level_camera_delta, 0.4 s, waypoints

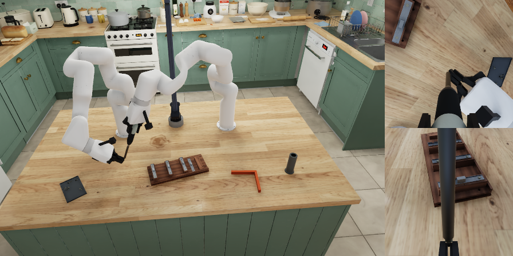R -403 917 982, 78 62 5, 6 1 -100, 2. L -299 729 991, -37 93 -5, -69 -31 -66, 34. Camera 1028, -2 60 80, 100 3 0

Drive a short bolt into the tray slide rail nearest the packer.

R501497500500500500498 L500499500500500500466
